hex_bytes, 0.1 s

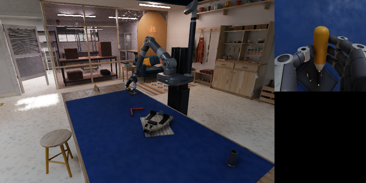R -112 602 1812, -38 81 -44, -88 -18 44, 28, tips 0 -26 175, 30 25 177, 0 25 178, -30 25 178. Base. Camera 690, -1 33 94, 100 2 0

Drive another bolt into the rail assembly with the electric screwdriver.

7C68117D8800800800E90800800800800800800800800800800800800800800800
